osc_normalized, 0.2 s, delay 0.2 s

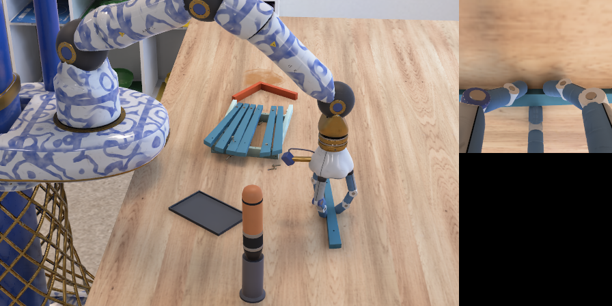R 593 -119 15, 0 0 -100, 49 87 0, 25, tips 0 -20 146, 17 9 146, -18 11 147. Base. Camera 485 -1508 903, -6 87 -48, 100 7 0

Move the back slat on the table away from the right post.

[0.000, 0.000, 0.003, 0.000, 0.000, 0.000, 0.63, 0.000, -0.024, 0.005, 0.016, 0.000, 0.003, -0.024, 0.017, 0.007, 0.000, 0.000, 0.000]
